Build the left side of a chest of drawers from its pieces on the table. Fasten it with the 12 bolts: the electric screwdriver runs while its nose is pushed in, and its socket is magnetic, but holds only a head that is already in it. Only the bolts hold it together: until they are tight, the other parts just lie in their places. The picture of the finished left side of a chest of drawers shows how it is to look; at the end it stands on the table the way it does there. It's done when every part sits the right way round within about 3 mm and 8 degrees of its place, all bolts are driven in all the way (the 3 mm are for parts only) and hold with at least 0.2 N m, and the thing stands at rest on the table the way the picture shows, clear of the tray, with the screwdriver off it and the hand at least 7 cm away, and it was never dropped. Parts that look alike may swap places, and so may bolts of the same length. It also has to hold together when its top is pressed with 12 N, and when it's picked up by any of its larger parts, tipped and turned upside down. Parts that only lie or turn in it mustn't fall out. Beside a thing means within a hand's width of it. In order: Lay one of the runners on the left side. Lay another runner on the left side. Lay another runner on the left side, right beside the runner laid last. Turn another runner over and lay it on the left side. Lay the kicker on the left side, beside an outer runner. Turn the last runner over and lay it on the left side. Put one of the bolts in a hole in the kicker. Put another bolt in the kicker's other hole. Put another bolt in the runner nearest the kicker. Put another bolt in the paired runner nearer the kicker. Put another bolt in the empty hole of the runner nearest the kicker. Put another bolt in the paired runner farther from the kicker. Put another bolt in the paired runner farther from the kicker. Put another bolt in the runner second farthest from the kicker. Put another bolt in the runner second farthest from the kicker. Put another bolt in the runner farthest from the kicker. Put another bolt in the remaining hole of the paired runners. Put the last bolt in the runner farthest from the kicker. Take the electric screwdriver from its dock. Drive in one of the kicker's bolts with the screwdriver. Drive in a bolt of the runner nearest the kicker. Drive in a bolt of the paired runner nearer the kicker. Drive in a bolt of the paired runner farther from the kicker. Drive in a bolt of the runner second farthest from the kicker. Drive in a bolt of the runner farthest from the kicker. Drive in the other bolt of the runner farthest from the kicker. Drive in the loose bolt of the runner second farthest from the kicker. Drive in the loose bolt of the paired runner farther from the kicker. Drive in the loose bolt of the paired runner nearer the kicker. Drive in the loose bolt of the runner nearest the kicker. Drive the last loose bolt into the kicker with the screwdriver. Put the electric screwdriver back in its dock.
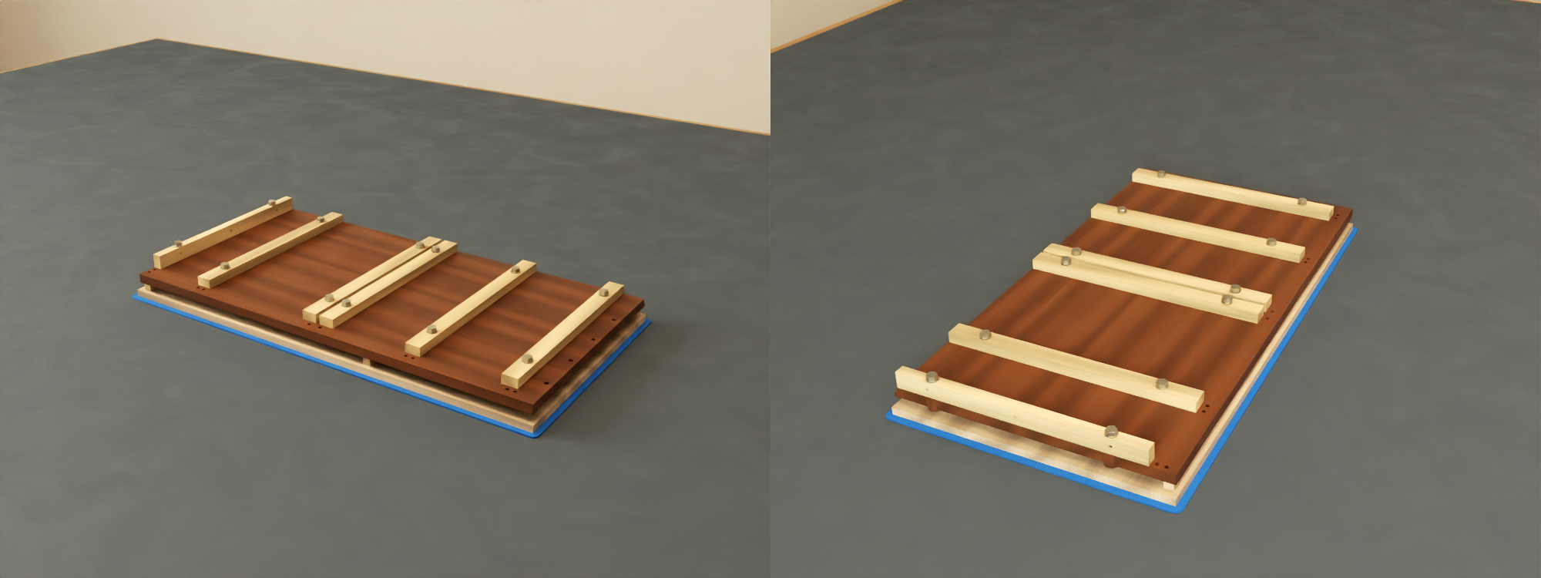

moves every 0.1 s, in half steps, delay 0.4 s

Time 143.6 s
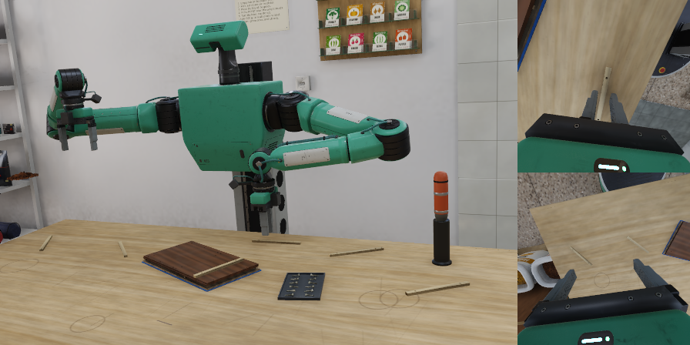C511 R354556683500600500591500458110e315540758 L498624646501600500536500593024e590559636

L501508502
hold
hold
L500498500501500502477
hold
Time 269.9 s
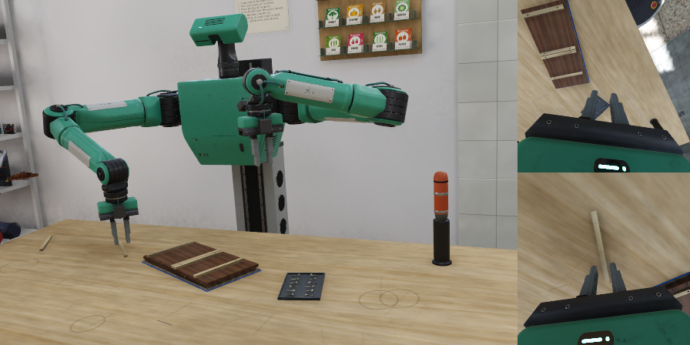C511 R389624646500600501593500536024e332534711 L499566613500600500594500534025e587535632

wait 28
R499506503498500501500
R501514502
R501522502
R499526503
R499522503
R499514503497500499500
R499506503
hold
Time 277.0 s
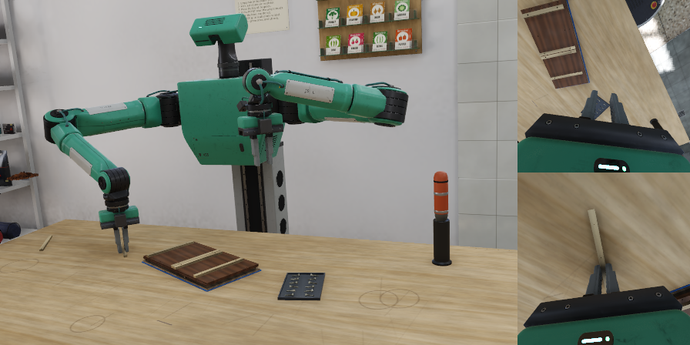C511 R389630646500600499593500535009e332538711 L499566613500600500594500534025e587535632

R540430485509514469500e498496501 L412514543492512530500
R541434484508516467500 L411512545492512530500
R543444488507514468500 L411516545494514529500
R543444484505514469500 L412516543495514531500
R545448483507516468500 L413516545495512531500
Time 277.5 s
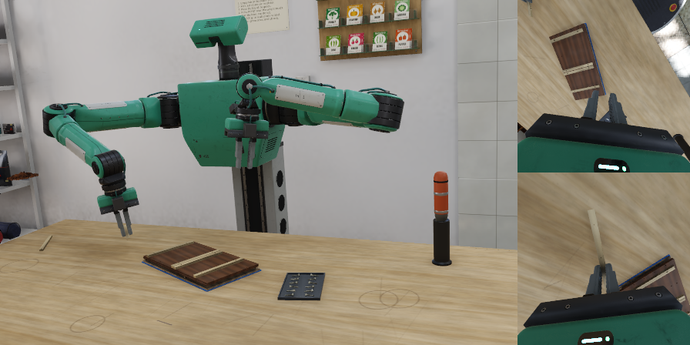C511 R394617644512599503595487529009e331533712 L486568620485599496595515526021e583538629

R546452484507516468500 L411516545497512530500
R548452484502514468500 L410516544497512530500e450536480
R549456481501514466500e503522496 L413518545498510528500
R549462483502514468500 L414518542497510526500
R542476486500512478500 L422520536498510523500
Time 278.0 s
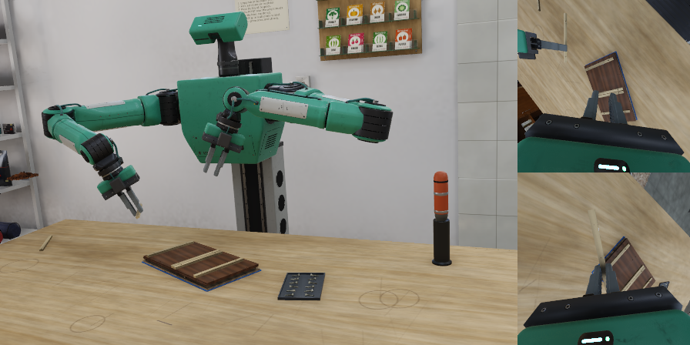C511 R407599639545589506588455512009e331535712 L459573633455589494588546512021e573545625

R532496493500506487500 L433528528500508518500
R519498498499502494500 L452524516499504512500
L473516509499502507500
L489506505
hold
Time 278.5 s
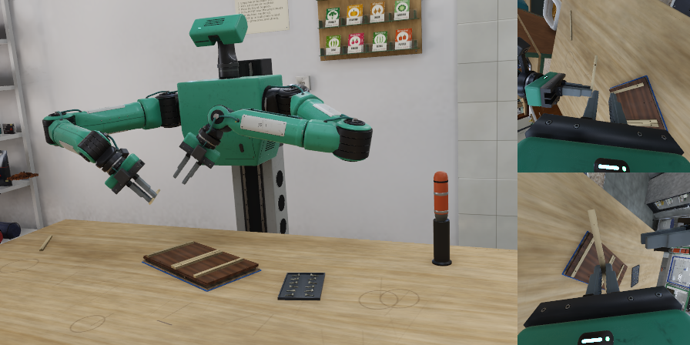C511 R420588634568573501573432500009e332541711 L435579644434575499575566503021e559556620

hold
hold
hold
hold
hold
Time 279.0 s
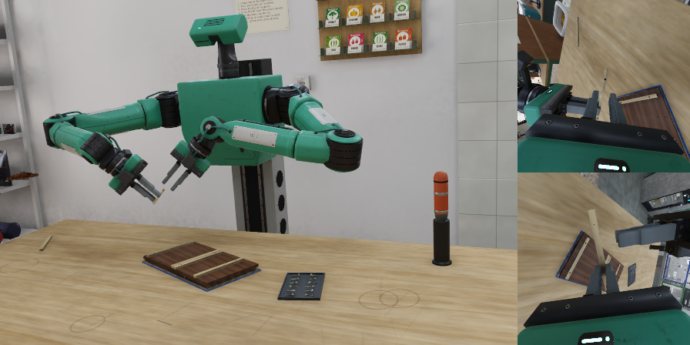C511 R422588633570571500571430500009e332542711 L427583646430571500571570501021e553561620

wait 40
L501500502
L494504501
L485510501
L479516499
L477518498501500502500
L480516501
L487512502
L495506503
L499500503
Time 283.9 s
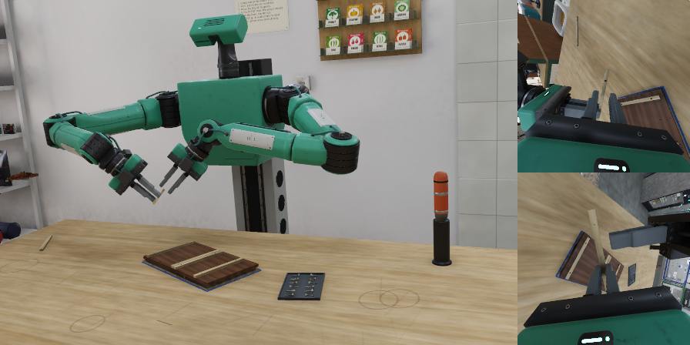C511 R422588633570571500571430500009e332542711 L425585646430571500571570501021e551562620

hold
L501498502500500500480
hold
hold
hold
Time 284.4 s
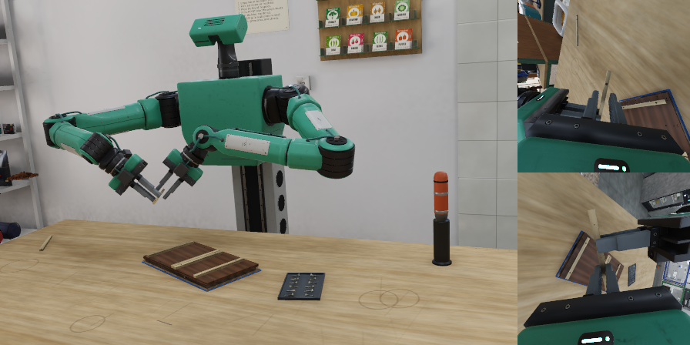C511 R422588633570571500571430500009e332542711 L421588646429571501571571501021e548565620

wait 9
R501498502500500500515
hold
hold
hold
hold
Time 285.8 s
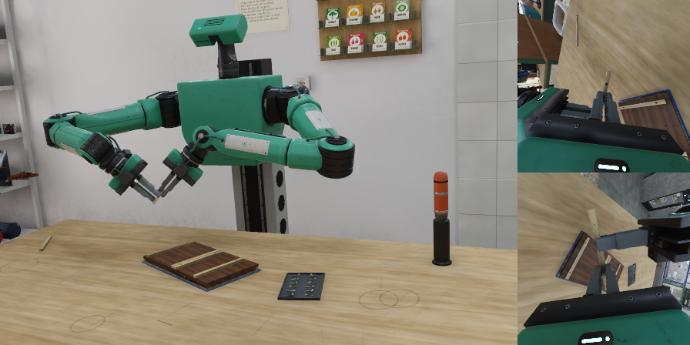C511 R422588633570571500571430500009e332542711 L421588646429571501571571501006e548565620

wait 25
R498496501
R489486501
R477476502
R462468509499500503500
R448464516500500509500 L502500499499496498500
R434470530501500520500e481456534 L509502487500488496500
R422476540501500529500 L518506473501478493500e504498500
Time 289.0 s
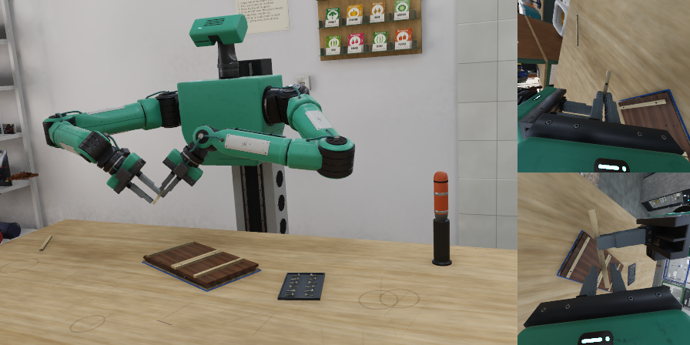C511 R420587633570571500571430500024e332542711 L421588646429571501571571501006e548565620

R418478546500500533500e479450544 L525510464500470491500
R417478545500500533500 L526512458501466488500
R416472543500500531500 L526506456503466488500
R418478546500500533500 L527512460503466488500
R418476546500498533500e489462545 L529510459503466488500
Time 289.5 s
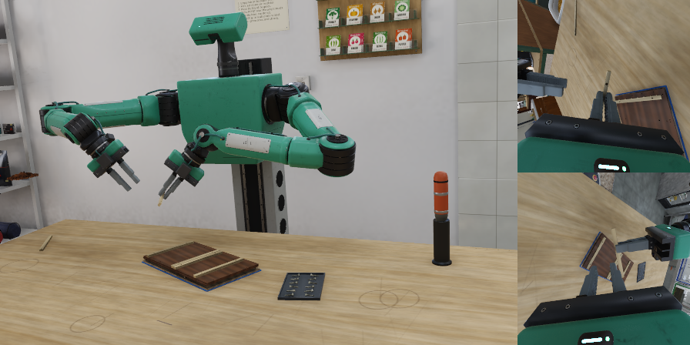C511 R403579640557582499582443500024e326533721 L424590641433574493573568510006e549564620

R418474546500498533500 L529510459504464489500
R418474546500500533500 L529512459506464490500
R419476544502500532500 L527512460506466490500
R424478541501500530500e494480538 L528512462506466490500
R435478536501500524500 L530510461506466490500
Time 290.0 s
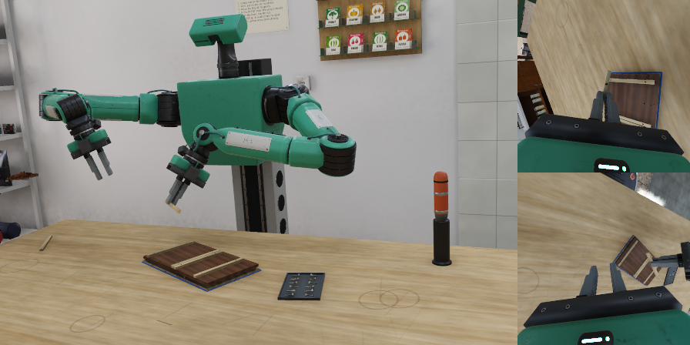C511 R379573653530595499595470500024e321522735 L431593629447581475572559536006e549564620

R455482526500500518500 L530510461506466490500
R474488515502500513500 L528512462509466491500
R490494507 L528514462510466493500
L528514462510466493500
L529512464510466493500
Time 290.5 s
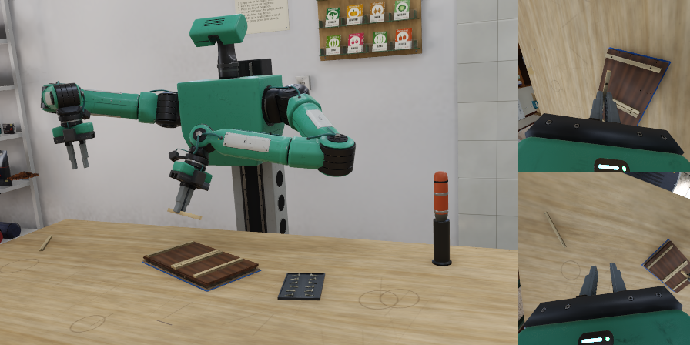C511 R359567663504600499600496500024e319516748 L439597618465587465561549562006e549563620

L528512466511466495500
L528512466509466496500
L527512465509466496500
L527512465512464497500
L527512465513464498500
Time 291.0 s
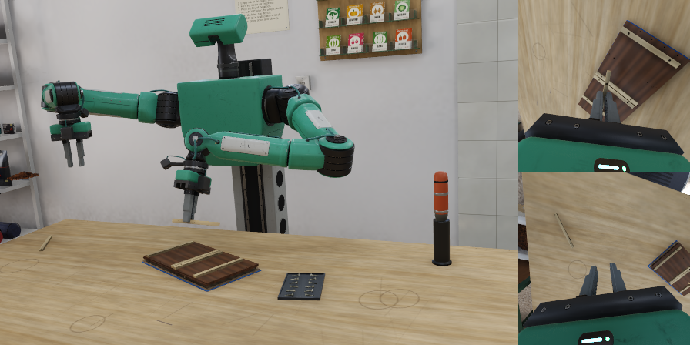C511 R356566665501600500600499500024e318516750 L446600608481592465542539582006e548564619

L527512465511466499500
L528514466511466499500
L528514466512466501500e500500500
L525514465512466501500
L525516465512466501500
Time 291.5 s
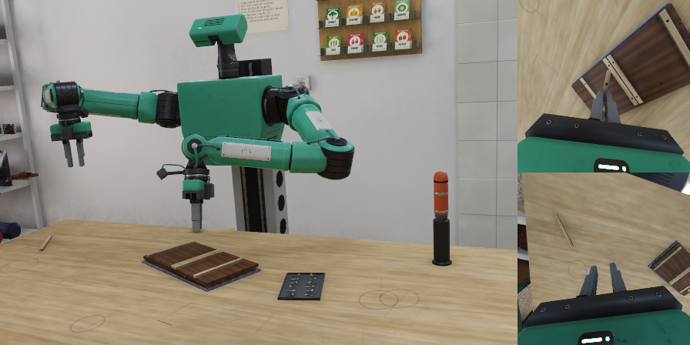C511 R356566665501600500600499500024e318516750 L453604597496596473510527596006e547565620

L525518468510466502500
L524518466511466504500
L524518466511466504500
L524520466511466504500
L524522466510466506500
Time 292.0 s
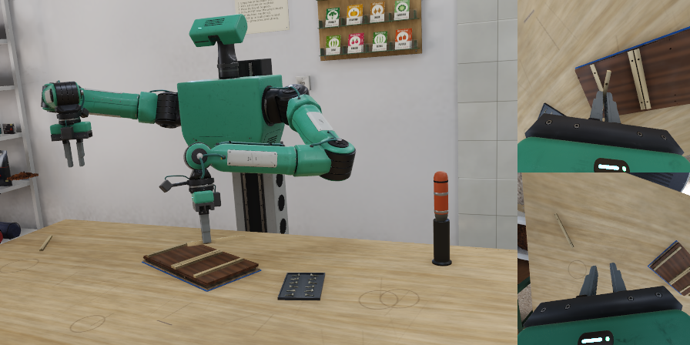C511 R356566665501600500600499500024e318516750 L460609588503599483480517597006e548566620

L524528466508466507500
L520530468507470505500
L514530478506478504500
L510526488504488503500
L505512496
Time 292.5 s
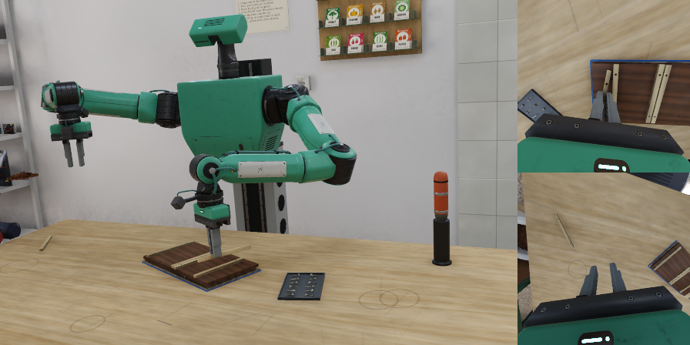C511 R356566665501600500600499500024e318516750 L467616577502600496446505584006e548569621

R501498502 L503500501498498501500
hold
L501498502
hold
hold
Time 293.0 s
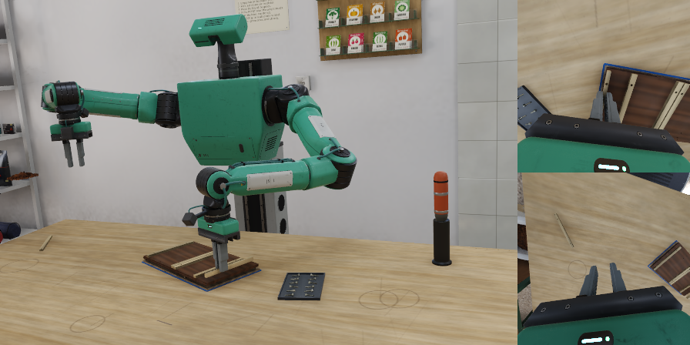C511 R356566664501600500600499500024e318516750 L469622572500600500435500576006e548572623

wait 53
L503502501
L503512501
L503518501500502500500
L501514502
L501508502
hold
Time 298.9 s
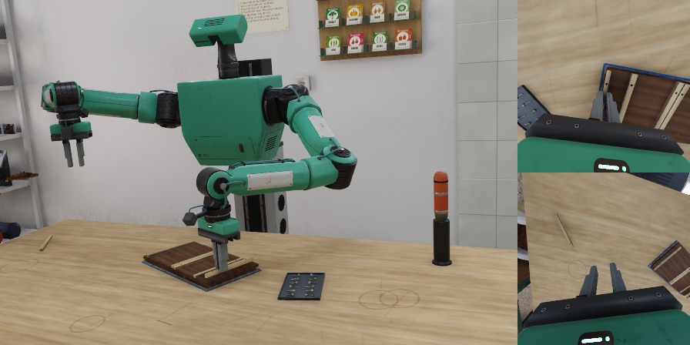C511 R356566664501600500600499500024e318516750 L469623572499600499434500575006e549573623

L501500502500500500514
L501500502501500502509
hold
L503498501500500500500
hold
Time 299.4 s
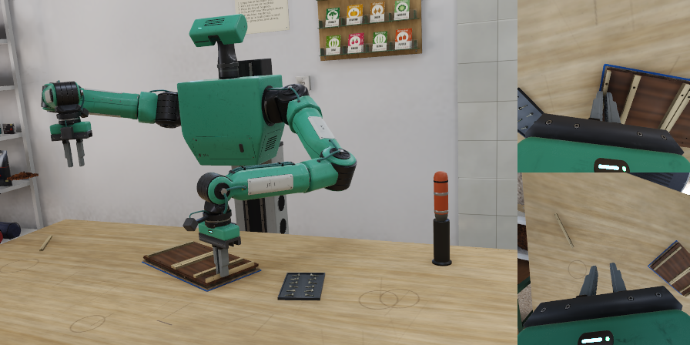C511 R356566665501600500600499500024e318516750 L469625572500600499435500576006e548574623

hold
hold
hold
hold
hold
hold
hold
hold
hold
hold
hold
L501498502
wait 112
L501496502
R495504504498510501500 L501484502
R490510507498520501500 L502466504
R487514511500528500500 L508442512e509476491
R486516511500534500500 L512426521
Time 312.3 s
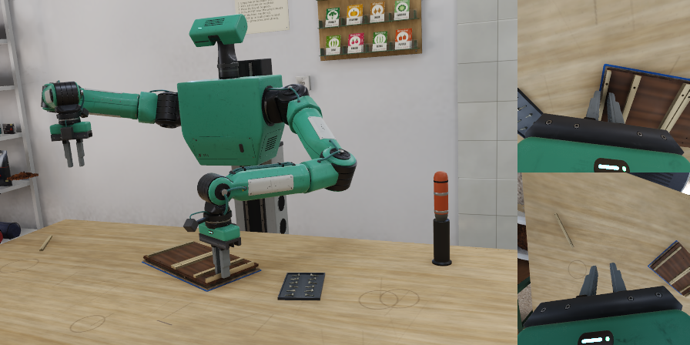C511 R356566664501600500600499500024e318516750 L469626572499600500435500576015e548574623

R485516514500536500500e497502512 L519416531
R485516514500536500500 L525412539
R484516512500536500500 L527412542
R483520511500536500500 L526416545e533454495
R483518511500536500500 L528420549e539436494
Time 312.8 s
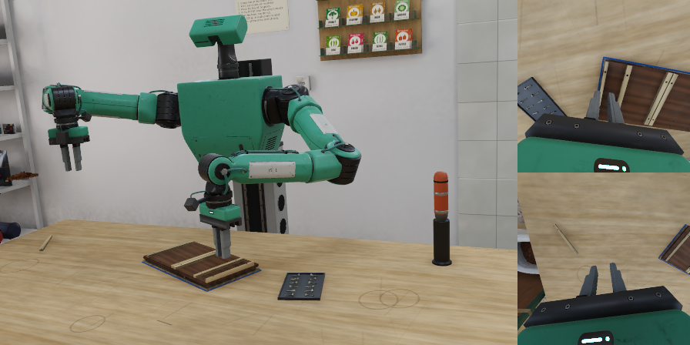C511 R353569666500600499598499479024e318518753 L471614575499600500435500576015e551569622

R482518513501536502500 L532420553e539434499
R484516512501536502500 L533418555502500499500e541428502
R484518512500536500500e499504512 L533420555e540420505
R484518512498536501500 L532424551e536432509
R486518511498536501500 L527432547e528442511
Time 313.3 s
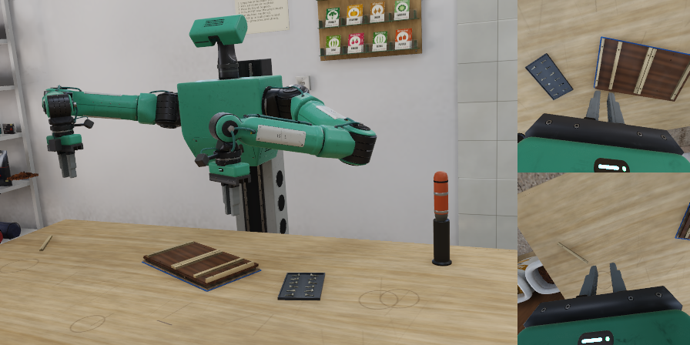C511 R348575669500600500583499444024e317520757 L478589588499600499435500576015e562557622

R486520511500536500500e497510508 L522450536
R483520511500536500500 L516470523e509480505
R483520511500536500500 L508486512
R483516511500536500500
R484520512500536500500 L502500504502500499500
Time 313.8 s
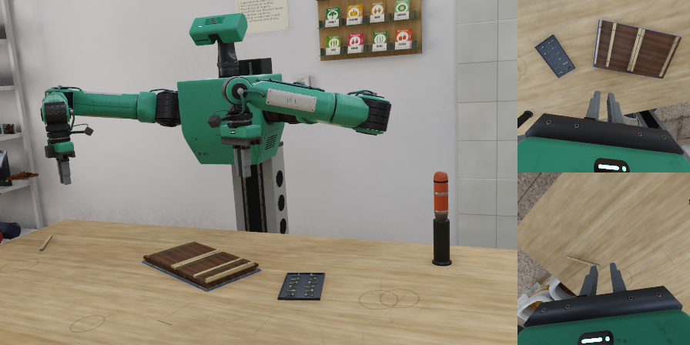C511 R343580672500600500558500419024e316520761 L487568601500600499435500576015e573539624

R484518512500536500500
R484518512500536500500
R484518512498536501500
R484518512499536503500
R484520512501536502500
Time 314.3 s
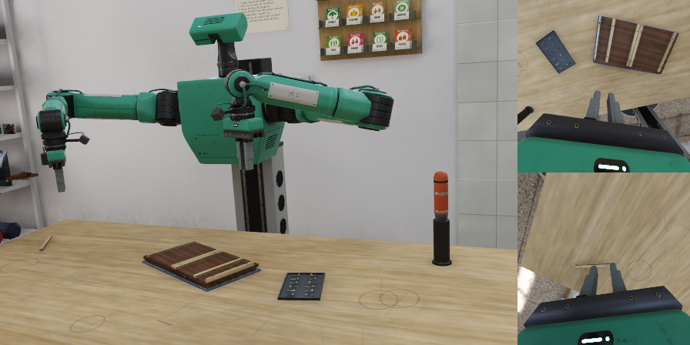C511 R338587675500600500526500404024e316523765 L488566603500600500435500576015e575536625

R484520512500536500500
R484520512500536500500
R484520512500536500500
R484522512500536500500
R483522511500536500500
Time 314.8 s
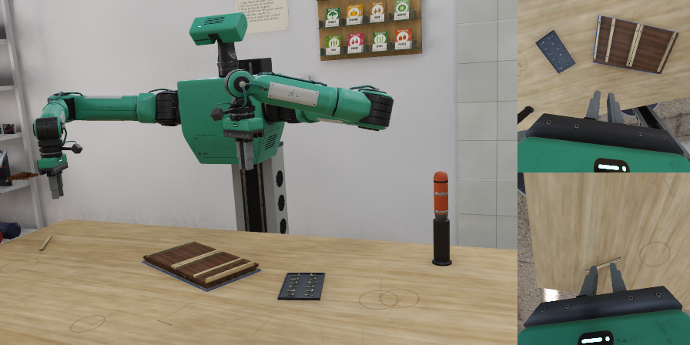C511 R333592678499600500491500400024e315526769 L488566603500600500435500576015e575536625

R483522511500536500500
R484522512500536500500
R484520512498536501500
R484520512498536501500
R484522512500536500500
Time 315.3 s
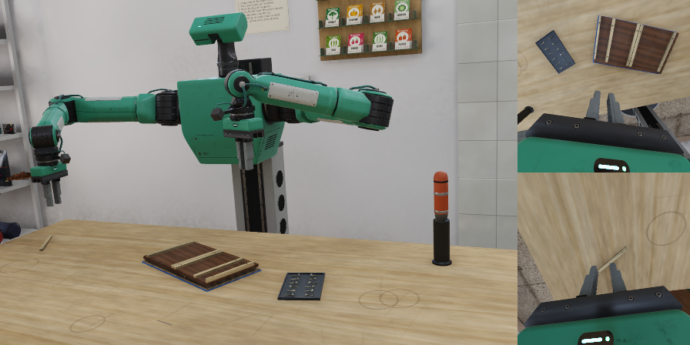C511 R328599681500600500457500410024e315529772 L488566603500600500435500576015e575536625

R484524512501536502500
R486524511501536502500
R486524511500536500500
R484526512500536500500
R484528512500536500500e500500500
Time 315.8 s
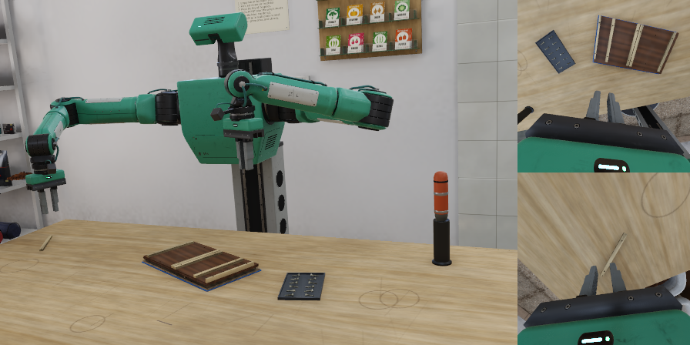C511 R324605684500600500431500428024e315531775 L488566603500600500435500576015e575536625

R486530511498536501500
R485532510498536501500
R485536510500534500500
R489536510500526500500
R495532507501516502500
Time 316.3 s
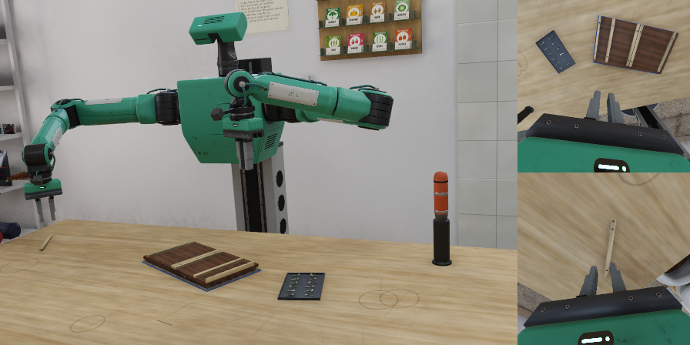C511 R318614687500600501409500459024e316533776 L488566603500600500435500576015e575536625

R499518503500508500500
hold
hold
hold
hold
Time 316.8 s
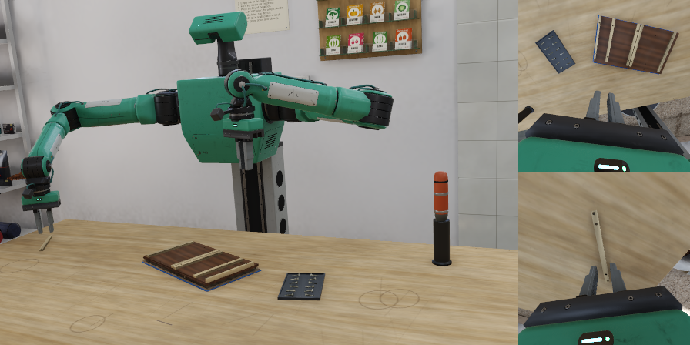C511 R315623689500600501402500482024e316535776 L488566603500600500435500576015e575535625

R501498502
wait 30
R501502502
R501510502
R501518502498500501500
R501524502
R501524502
R501518502
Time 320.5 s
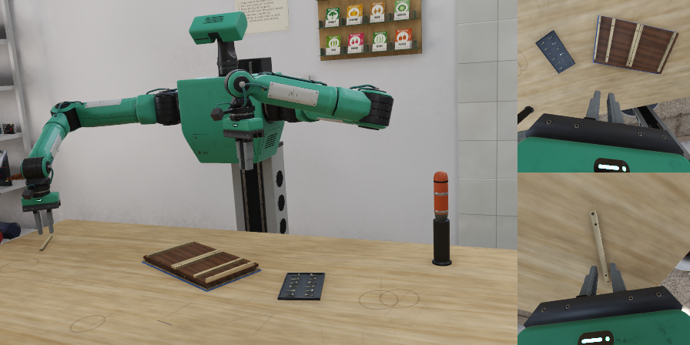C511 R315624689500600501401500483024e316535776 L488566603500600500435500576015e575535625

R501510502
hold
hold
R503496501500500500476
hold
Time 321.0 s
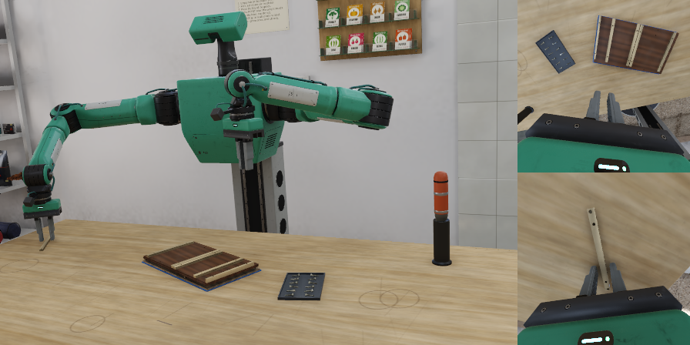C511 R315630689500600500401500483024e315537774 L488566603500600500435500576015e575535625

hold
hold
hold
hold
hold
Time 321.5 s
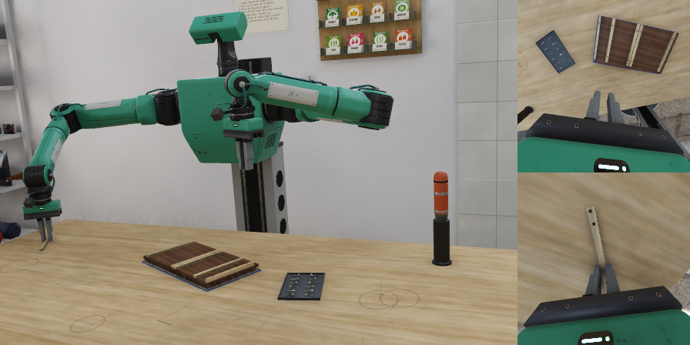C511 R315631689500600500401500483010e315537774 L488566603500600500435500576015e575535625

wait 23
R503496501 L499498503501500502500
R510484497497498499500 L490500507501502511500
R522468494495498494500 L479502512501504520511
R544452485490498485500 L470504517502506528500
R566444475485498478500 L465504519502508532500
R581446470482496473500 L463502520503508534500
R589450468481496469500 L462502523506508535500
R591452467480496468500e501494502 L462502523506508535500
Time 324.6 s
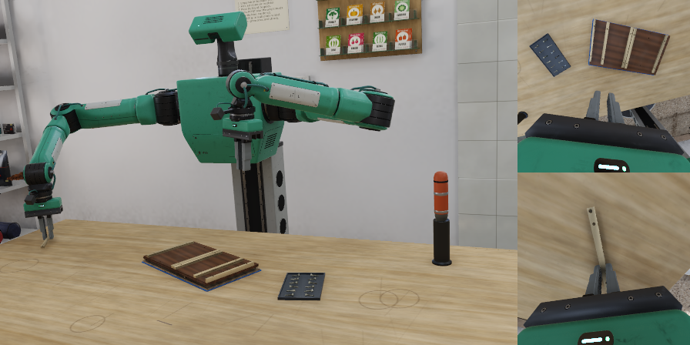C511 R317627688502600498402502482010e316536776 L485566604493600501436494577015e577537626

R590454470480496468500 L462502523506508535500
R590456470480496468500 L462502523506508535500
R591460467480496468500 L461502525506508535500
R590458465480496468500 L460500524508508534500
R592460469480496468500 L460498524508508534500
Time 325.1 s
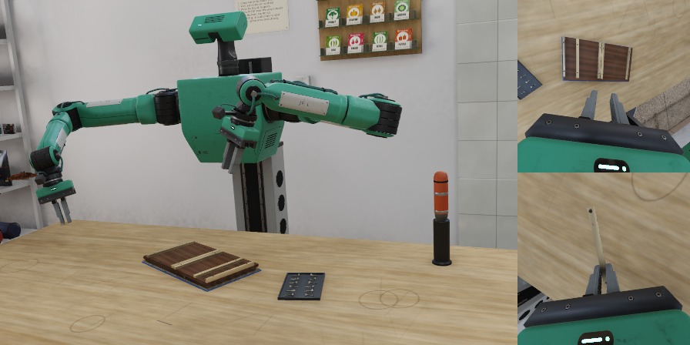C511 R336615681524596484405520478010e316535779 L476568609465593506446474580026e582542630

R592460469482496467500e497508479 L461498525508508534500
R592458469482496467500 L462498527509508533500
R591456467482496467500 L462500527510508535500e499534507
R590458470482496467500 L461496525510508535500
R591462472482496467500 L462498527509508533500
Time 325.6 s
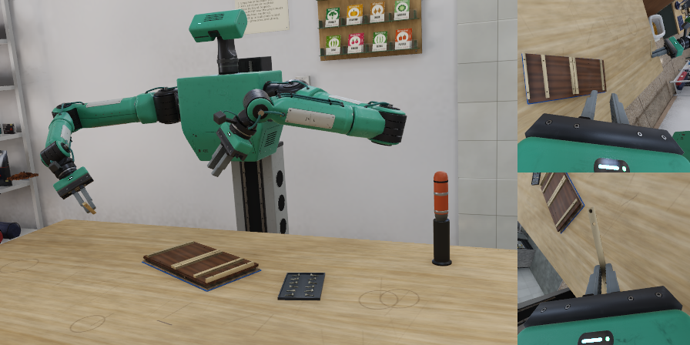C511 R361603672552580469415543468010e316537777 L464568616438577516464454581026e586549633

R590462470482498467500 L459498526509508533500
R590462470482498467500 L459498526511508532500
R592462469483496468500 L460498528513508531500
R592462469483496468500e512554443 L457496530513508531500
R590462470483496466500 L455494531512506534500
